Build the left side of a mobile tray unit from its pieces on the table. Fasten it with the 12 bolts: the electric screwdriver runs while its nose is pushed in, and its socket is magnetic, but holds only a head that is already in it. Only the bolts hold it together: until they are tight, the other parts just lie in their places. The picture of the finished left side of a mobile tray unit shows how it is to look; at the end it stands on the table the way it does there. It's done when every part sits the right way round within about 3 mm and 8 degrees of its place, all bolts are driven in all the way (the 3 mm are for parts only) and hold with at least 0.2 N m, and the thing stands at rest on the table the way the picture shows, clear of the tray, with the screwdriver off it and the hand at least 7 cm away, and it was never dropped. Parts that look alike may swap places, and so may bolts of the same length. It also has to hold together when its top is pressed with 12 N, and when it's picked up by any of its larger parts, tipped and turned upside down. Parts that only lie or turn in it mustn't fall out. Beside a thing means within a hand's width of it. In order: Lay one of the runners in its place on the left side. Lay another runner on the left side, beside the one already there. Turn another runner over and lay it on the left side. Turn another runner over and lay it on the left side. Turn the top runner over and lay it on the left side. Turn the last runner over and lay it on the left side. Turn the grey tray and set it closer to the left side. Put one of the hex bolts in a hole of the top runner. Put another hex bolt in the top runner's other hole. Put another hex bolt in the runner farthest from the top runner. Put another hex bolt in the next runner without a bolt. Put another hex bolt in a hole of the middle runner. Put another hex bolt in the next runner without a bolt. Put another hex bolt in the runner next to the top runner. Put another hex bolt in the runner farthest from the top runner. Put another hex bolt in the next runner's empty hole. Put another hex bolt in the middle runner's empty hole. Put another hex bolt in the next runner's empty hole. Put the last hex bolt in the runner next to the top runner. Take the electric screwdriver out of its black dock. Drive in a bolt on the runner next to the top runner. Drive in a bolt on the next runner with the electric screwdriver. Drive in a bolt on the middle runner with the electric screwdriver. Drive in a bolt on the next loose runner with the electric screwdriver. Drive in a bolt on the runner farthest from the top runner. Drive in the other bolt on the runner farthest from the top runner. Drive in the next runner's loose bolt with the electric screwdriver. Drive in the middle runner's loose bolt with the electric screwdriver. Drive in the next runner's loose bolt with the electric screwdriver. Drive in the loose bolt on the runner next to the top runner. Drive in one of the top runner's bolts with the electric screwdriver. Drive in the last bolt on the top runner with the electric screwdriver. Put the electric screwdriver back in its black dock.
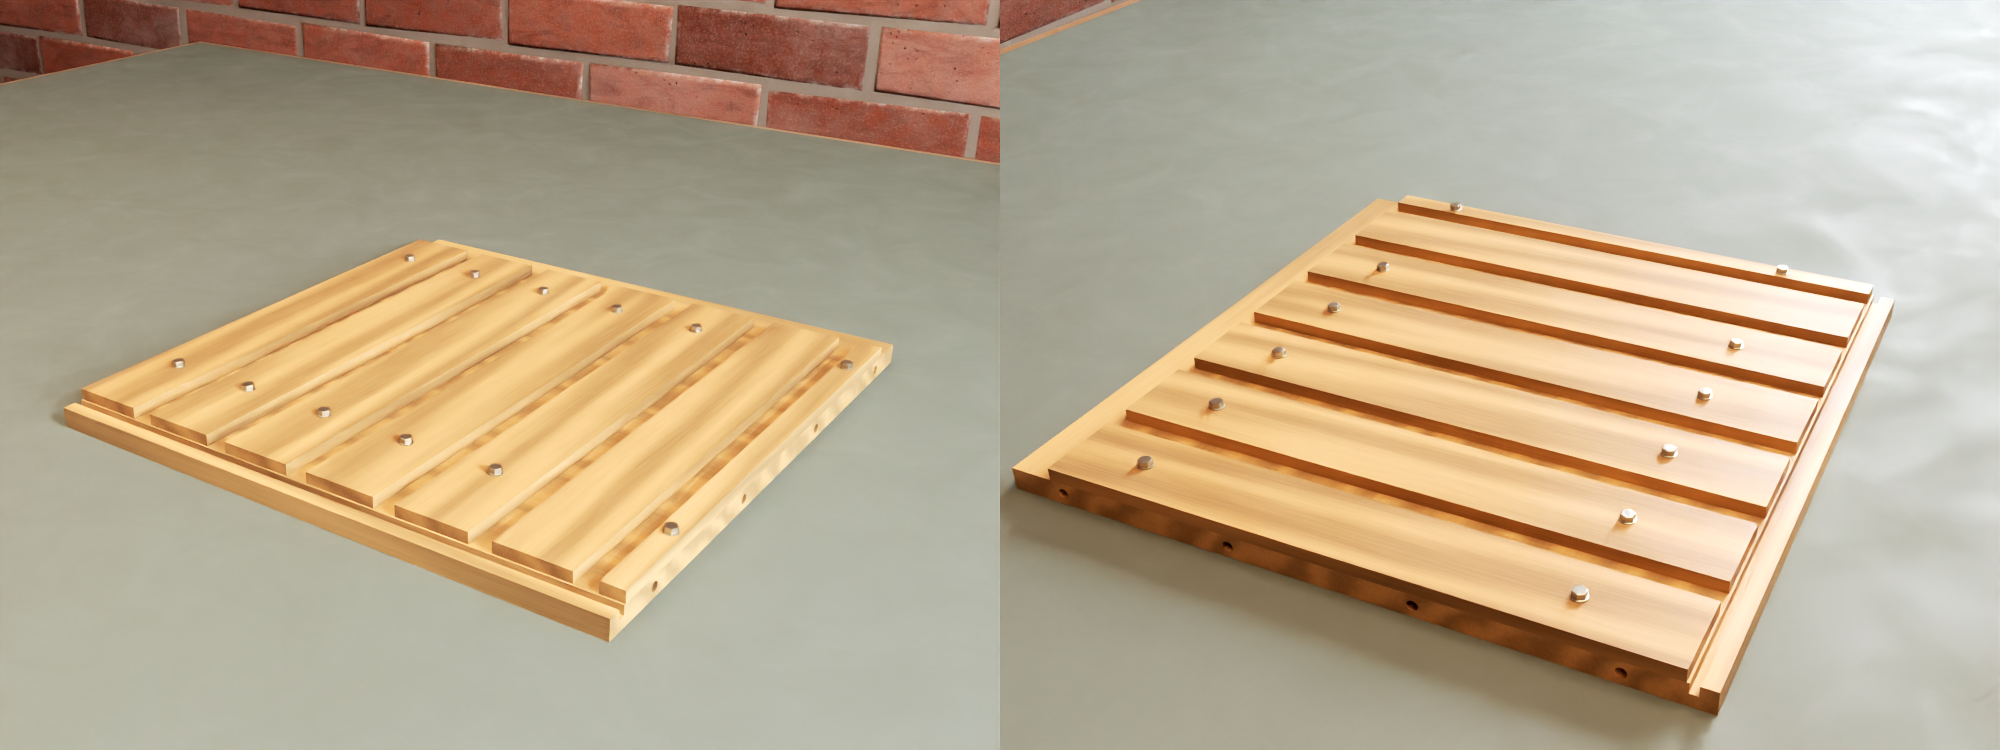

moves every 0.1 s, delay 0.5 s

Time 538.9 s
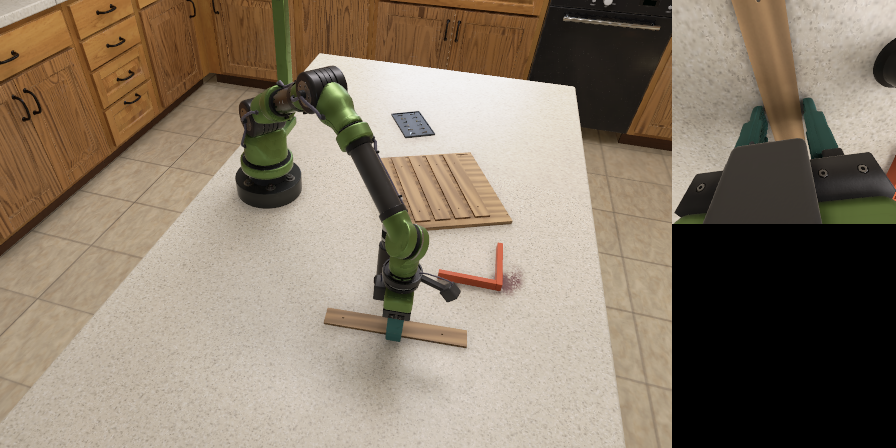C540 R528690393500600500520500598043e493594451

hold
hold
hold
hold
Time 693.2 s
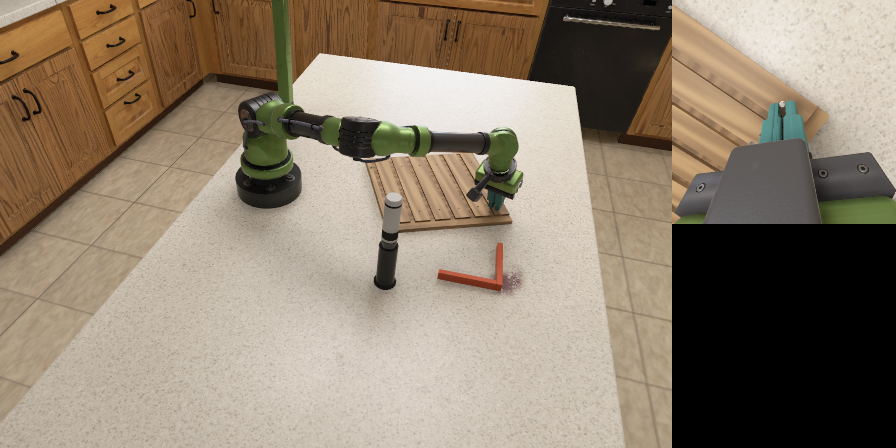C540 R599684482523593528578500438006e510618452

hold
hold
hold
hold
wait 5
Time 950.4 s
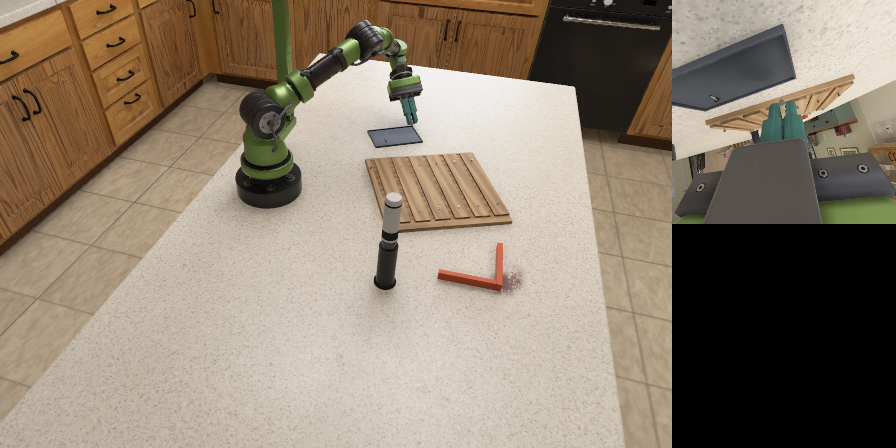C540 R557676566518573434598484509006e519604538

R499500465525514498500
R500502465525513497500
R501504465525513496500
R501505466524512495500e470527426
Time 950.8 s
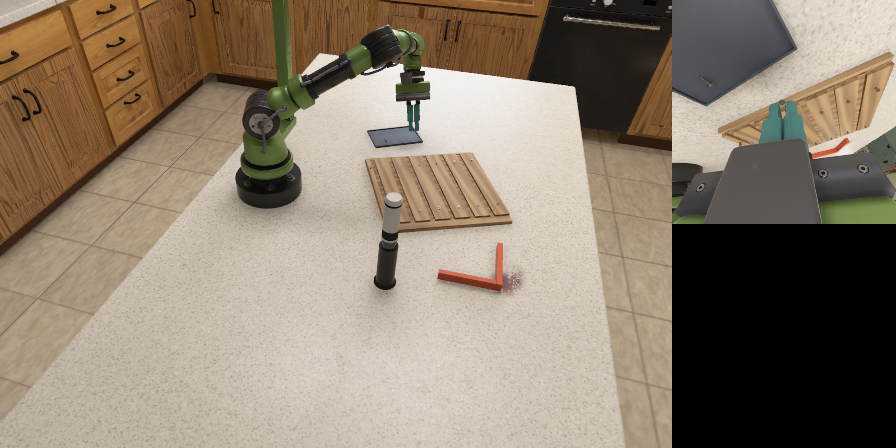C540 R556675552506593463598487482006e524598505

R501508470521511494500
R501511474518509494500
R501512481513506496500
R500512487508504497500
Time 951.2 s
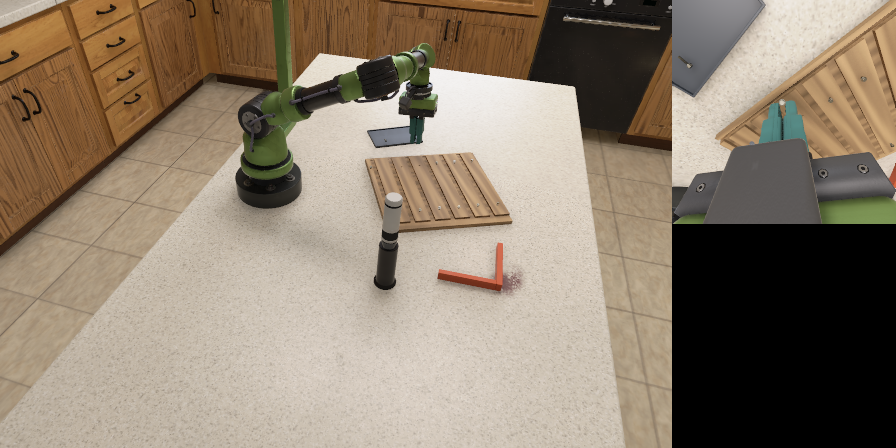C540 R556676537507600498592493460006e518602471

R499510494
R500507498
R500503500500500500500
hold
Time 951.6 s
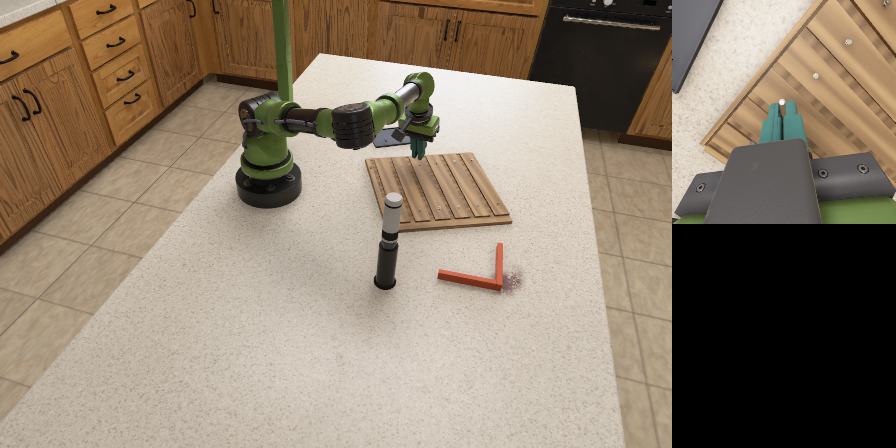C540 R557680526516596524585499448006e505615448

hold
hold
hold
hold
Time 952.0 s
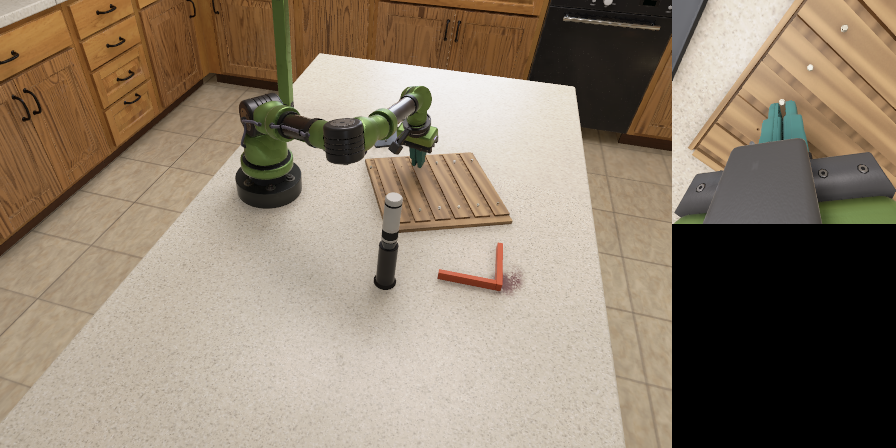C540 R557683525517595526584499446006e503617446

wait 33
R500501500
R500502500501500500500
R499502501
R499502501
R500503500
R500503500
R500503500
hold
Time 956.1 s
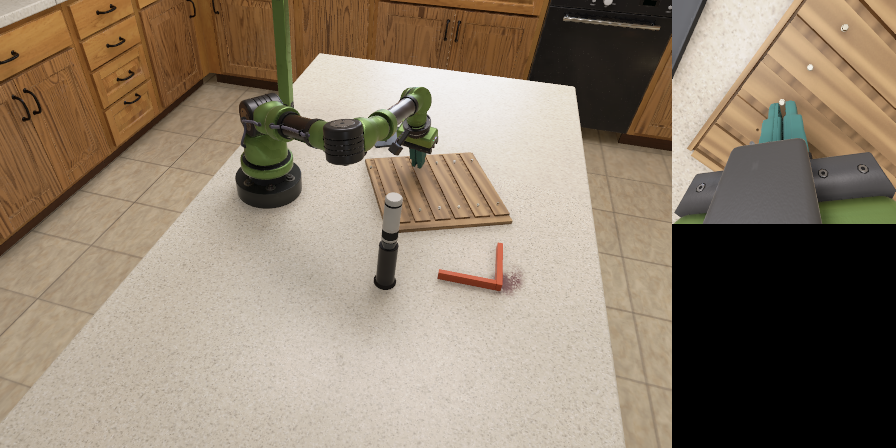C540 R556683525518595527584500446006e503618446

hold
hold
hold
hold
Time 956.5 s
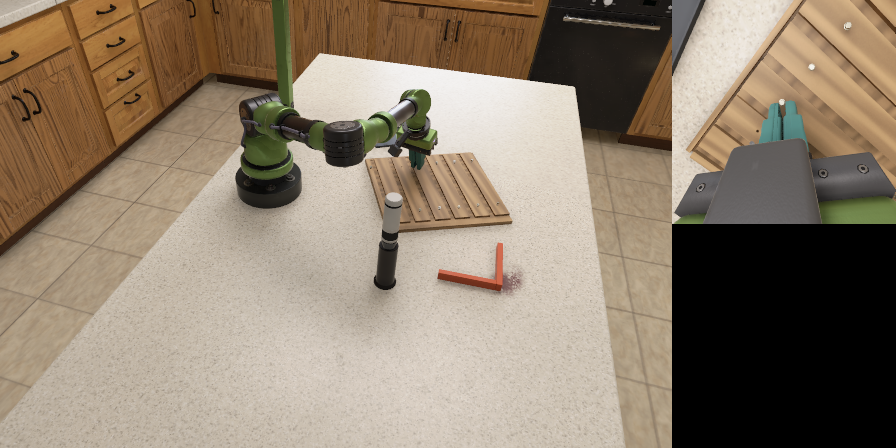C540 R556684525517595527584500446006e503618446

hold
hold
hold
hold
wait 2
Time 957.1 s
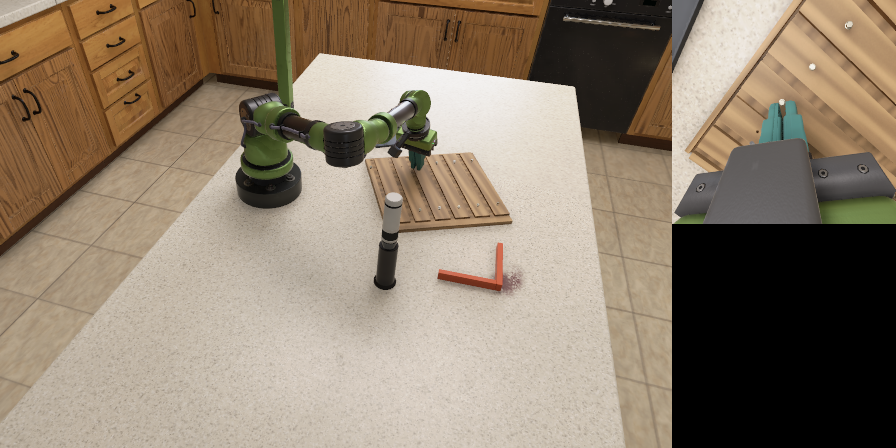C540 R556685525517595527584500446006e503619446

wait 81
R500500500500500500514
R500500500500500500508
hold
hold
hold
R500498500e500503499
R500494500
R499490501499502500500
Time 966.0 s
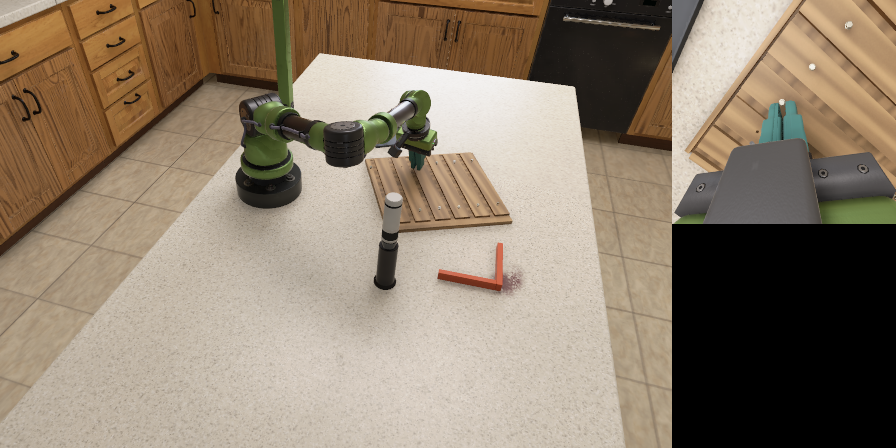C540 R556685525517595527584500446017e503619446

R499488503499506501500
R497488506498511502500
R496488508496516503500
R495491510495520505500
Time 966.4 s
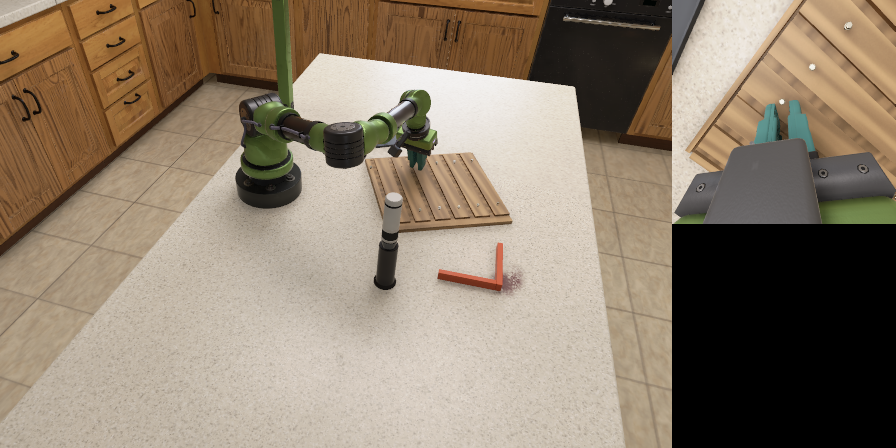C540 R556683525517595527584500446014e503619445

R494495512495524506500e517487521
R493498512495526507500
R493498513495526507500
R493498513496526508500
